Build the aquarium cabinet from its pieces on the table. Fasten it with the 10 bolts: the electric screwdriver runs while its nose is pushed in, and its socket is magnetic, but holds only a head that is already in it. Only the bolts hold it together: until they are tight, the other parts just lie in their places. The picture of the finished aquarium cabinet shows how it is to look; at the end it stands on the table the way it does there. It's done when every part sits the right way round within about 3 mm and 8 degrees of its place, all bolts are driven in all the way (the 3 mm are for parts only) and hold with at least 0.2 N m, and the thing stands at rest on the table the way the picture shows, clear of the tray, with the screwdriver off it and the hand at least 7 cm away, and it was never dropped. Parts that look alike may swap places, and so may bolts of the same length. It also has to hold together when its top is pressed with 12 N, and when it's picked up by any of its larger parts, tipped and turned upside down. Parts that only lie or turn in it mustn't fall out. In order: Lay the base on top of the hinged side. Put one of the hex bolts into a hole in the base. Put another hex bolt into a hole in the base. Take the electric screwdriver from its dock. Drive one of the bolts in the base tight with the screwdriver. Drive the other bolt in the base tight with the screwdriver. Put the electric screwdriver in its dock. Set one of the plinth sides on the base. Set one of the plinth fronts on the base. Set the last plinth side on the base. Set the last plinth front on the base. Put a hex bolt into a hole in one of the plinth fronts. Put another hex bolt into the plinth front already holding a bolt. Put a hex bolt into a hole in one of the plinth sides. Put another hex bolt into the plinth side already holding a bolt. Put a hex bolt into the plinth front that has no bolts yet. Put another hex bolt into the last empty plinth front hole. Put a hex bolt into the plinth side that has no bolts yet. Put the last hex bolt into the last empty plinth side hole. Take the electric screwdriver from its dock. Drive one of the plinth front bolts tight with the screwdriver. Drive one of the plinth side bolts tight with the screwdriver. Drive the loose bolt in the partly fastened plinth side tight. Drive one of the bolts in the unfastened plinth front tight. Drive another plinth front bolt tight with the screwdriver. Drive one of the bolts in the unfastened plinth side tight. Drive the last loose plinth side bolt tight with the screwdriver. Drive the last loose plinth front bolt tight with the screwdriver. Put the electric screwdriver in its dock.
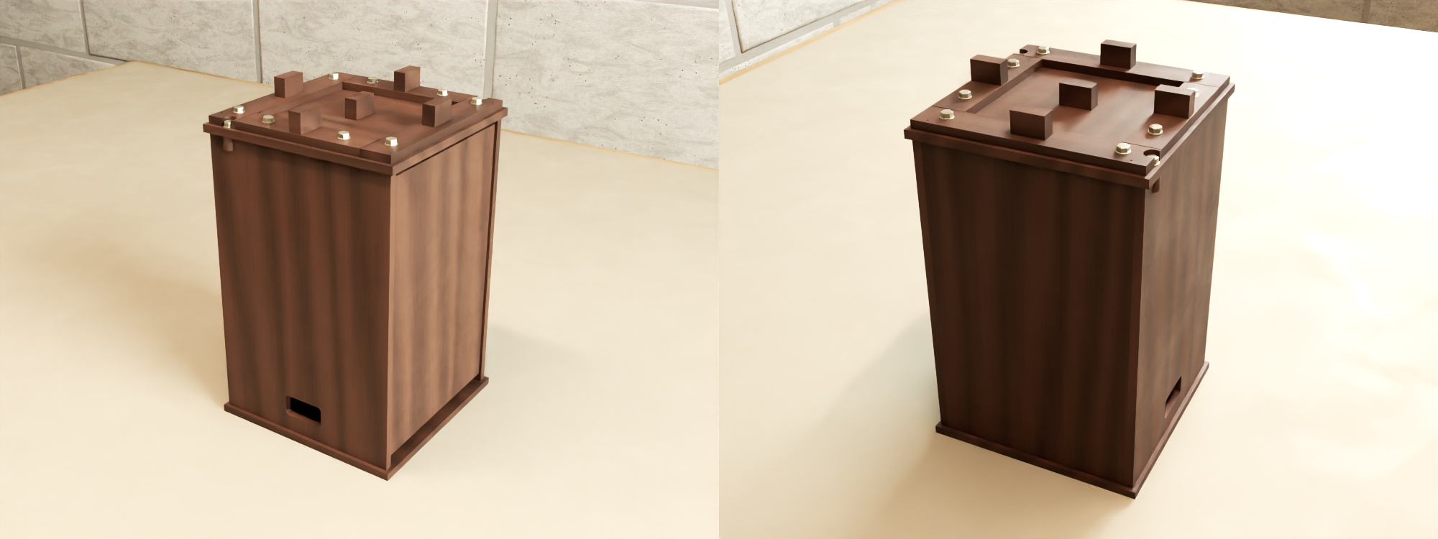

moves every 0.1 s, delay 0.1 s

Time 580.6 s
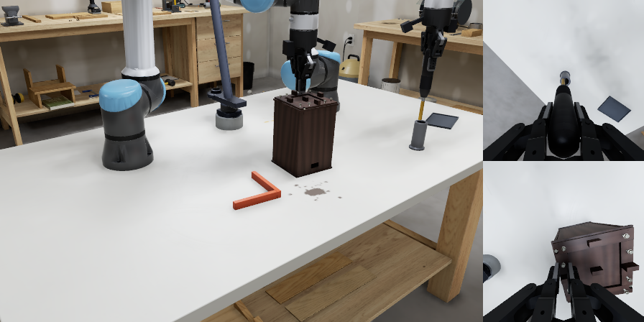C524 R540579555501600500529500404011 L635566569501600499502501600033

R495486488503509475500 L457478479500488501500
R494489484504512466500 L455477479500488501500
R493490481504513460500 L454477479500487500500
R492491481504514459500 L455479479500487501500
R494495483504512463500 L456479479500488501500
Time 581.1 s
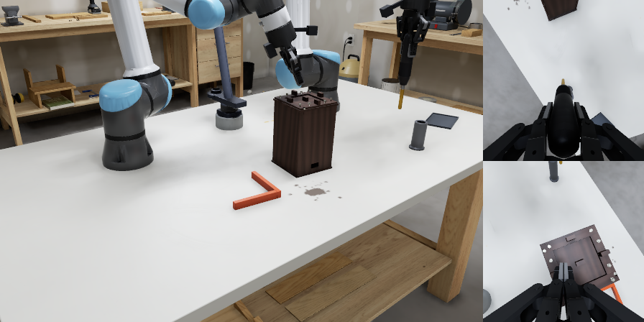C524 R538573548548588501510495401000 L613555559501600500480500598033

R497499486503510469500 L456478480499488501500
R501504490502507478500 L456477480499487501500
R505509494502504486500 L455477479500487501500
R508512497501502493500 L455478478500487501500
R509512499500501497500 L456481479500488501500
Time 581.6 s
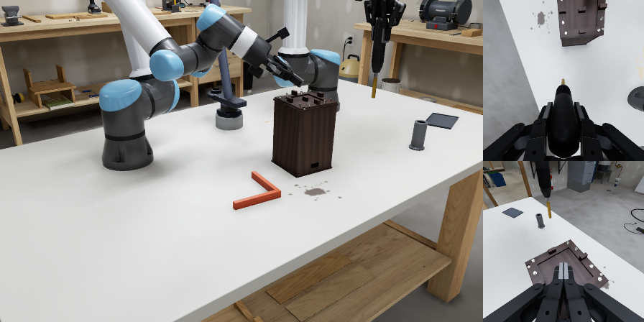C524 R537573541583555493492500400000 L589543549501600500457501590033

R508510500 L457483480500488501500
R506507500 L458485480500487501500
R503504499 L457487478499486501500
R501501499 L456490477499487501500
L455494477500487501500
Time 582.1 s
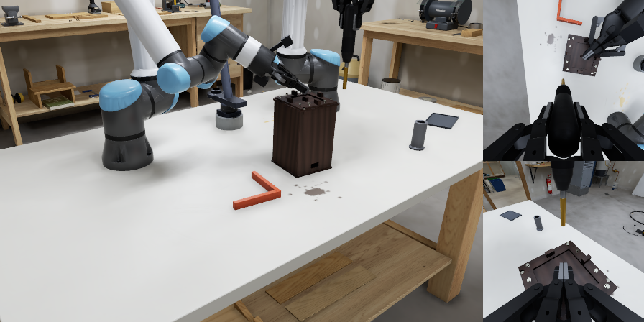C524 R540577541584553492491500400000 L565534538501600500436501577033

L455499477500486501500
L458504479500487501500
L462507482499489501500
L470510486499491501500
L481510491500494501500
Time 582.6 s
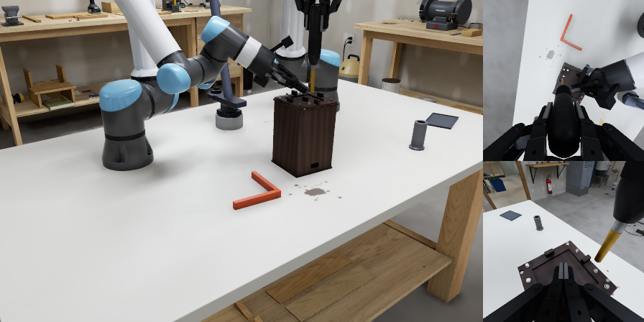C524 R540577541584553492491500400000 L541534527500600500419500559033

L492508495
L497505498
L500502500499500500500
hold
hold
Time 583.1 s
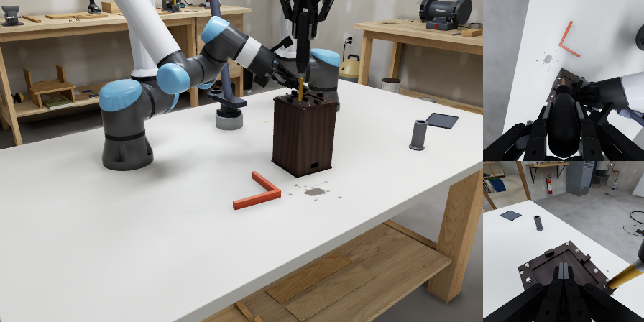C524 R540577541584553492491500400000 L536539524500600500416500555033

hold
L500499500
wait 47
R500502500 L500500501
R500503500 L500501502
R500503500 L500503502
R501502500 L500503500
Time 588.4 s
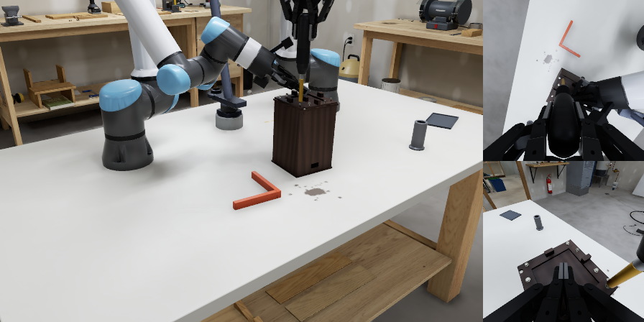C524 R540578541584553492491500400000 L536539525500600500416500555033

R501503499 L500502500
R500503499 L500500500
R500503499 L500501500
L500502500
L499503500
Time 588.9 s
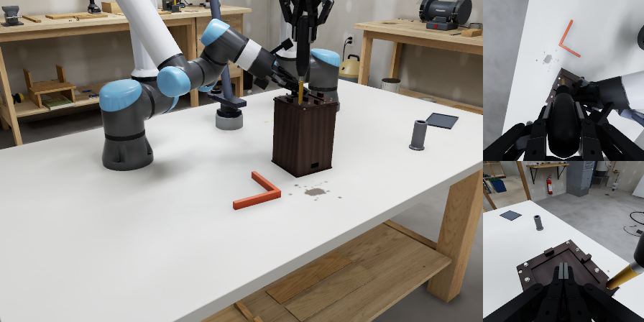C524 R541579541585552493491500400000 L536541525500600500416500555033

L499503500
L499503500
L500504500
L501504500
hold
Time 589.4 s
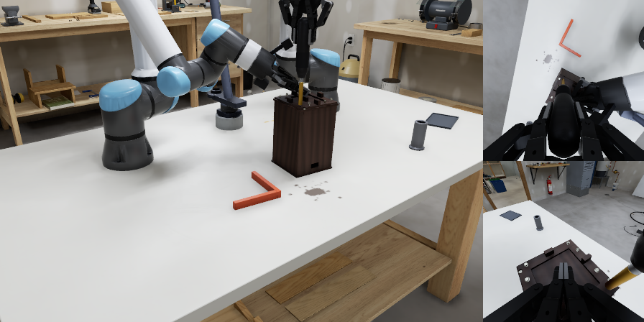C524 R541579541585552493491500400000 L536541525500600499416501555033

hold
hold
hold
hold
hold
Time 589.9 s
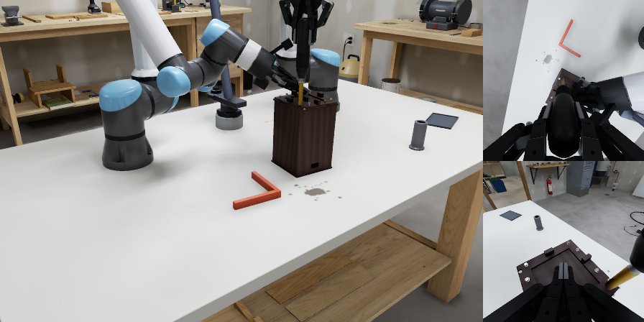C524 R541579541585552493491500400000 L536542525500600499416500555033

hold
hold
hold
L500504500
L500505500
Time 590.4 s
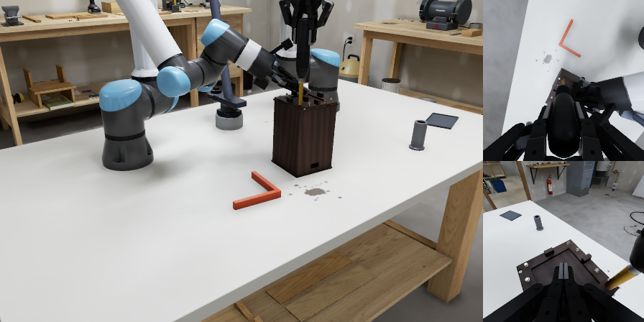C524 R541579541585552493491500400000 L536542525500600499416500555033

hold
hold
hold
hold
L500504500
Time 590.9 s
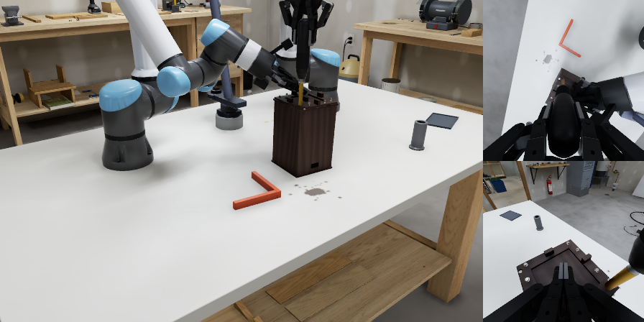C524 R541579541585552493491500400000 L536542525500600499416500555033

hold
hold
L500504500
hold
hold
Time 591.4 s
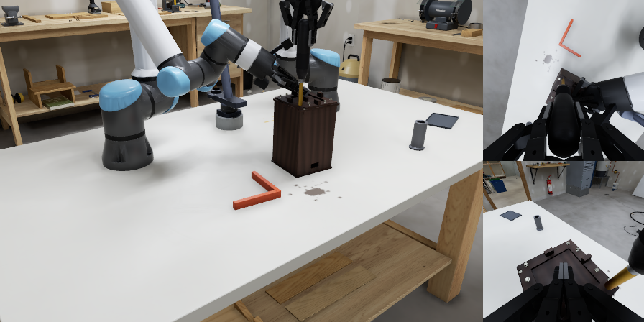C524 R541579541585552493491500400000 L536542525500600499416500555033

hold
hold
L500504499
hold
hold
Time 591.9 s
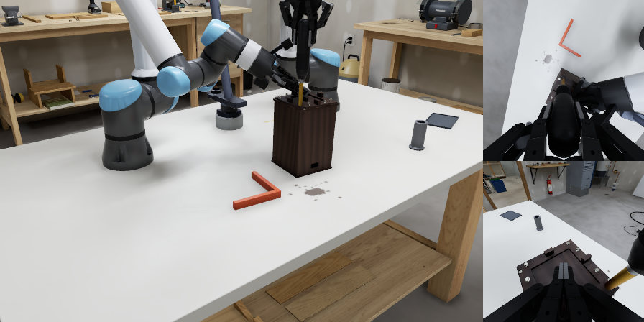C524 R541579541585552493491500400000 L536542525500600499416500555033

hold
L500504499
hold
hold
L501504500
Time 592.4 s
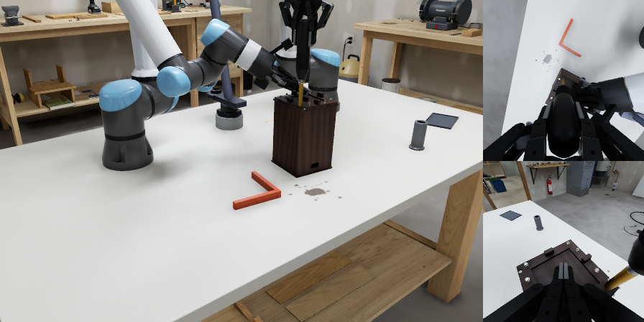C524 R541579541585552493491500400000 L536542524500600500416500555033

hold
L500504499
hold
hold
hold
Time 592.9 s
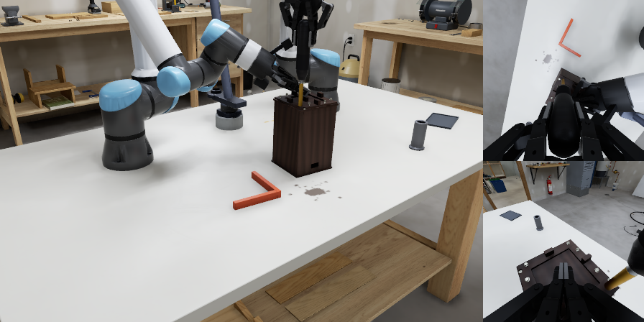C524 R541579541585552493491500400000 L536543524500600500416500555033

hold
hold
hold
hold
L500504500
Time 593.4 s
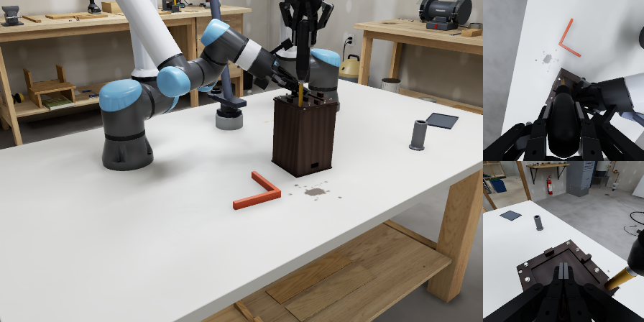C524 R541579541585552493491500400000 L536543524500600500416500555033

hold
hold
hold
L500503500
hold
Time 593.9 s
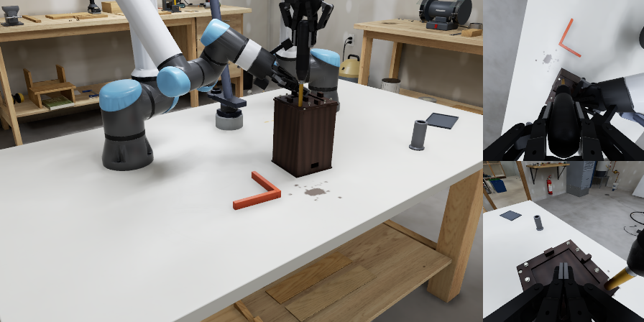C524 R541579541585552493491500400000 L536543525500600500416500555033

hold
hold
hold
L500504499
hold
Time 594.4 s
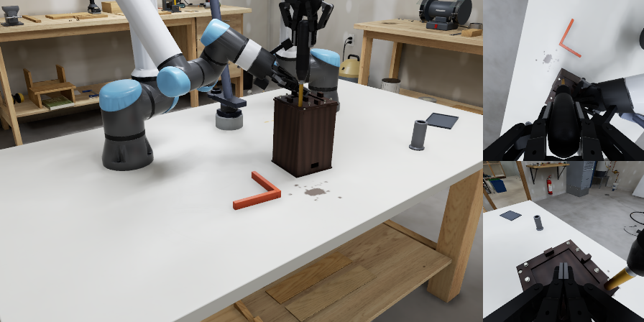C524 R541579541585552493491500400000 L536543525500600500416500554033

hold
L500504500
hold
hold
hold
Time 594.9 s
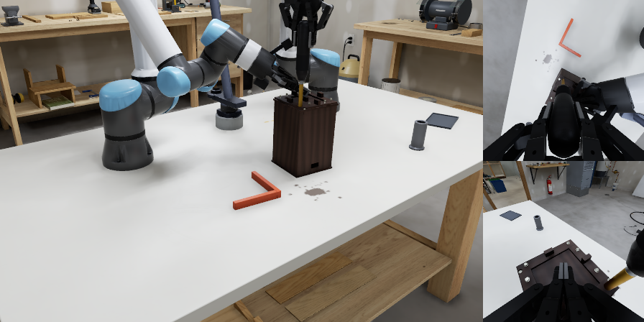C524 R541579541585552493491500400000 L536543525500600500416500555033

hold
hold
hold
hold
hold
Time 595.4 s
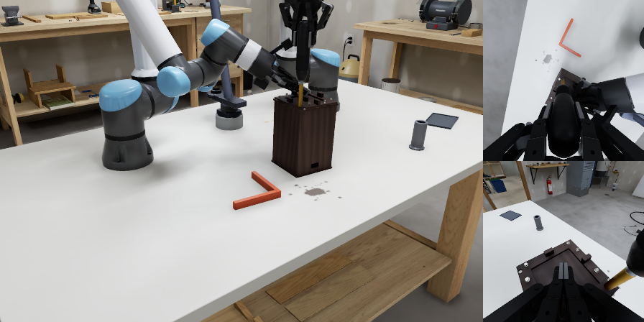C524 R541579541585552493491500400000 L536543525500600500416500555033

hold
hold
hold
hold
hold
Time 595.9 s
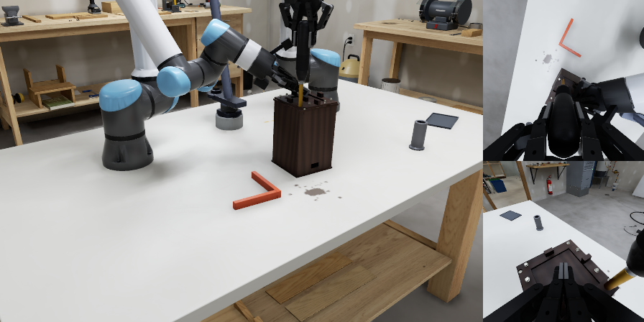C524 R541579541585552493491500400000 L536543525500600500416500555033

hold
hold
hold
hold
hold
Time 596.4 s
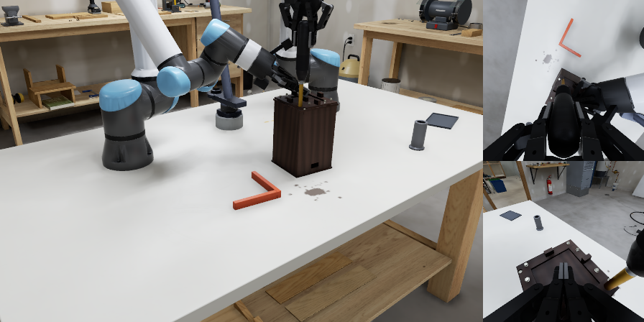C524 R541579541585552493491500400000 L536543525500600500416500555033

hold
hold
hold
hold
hold
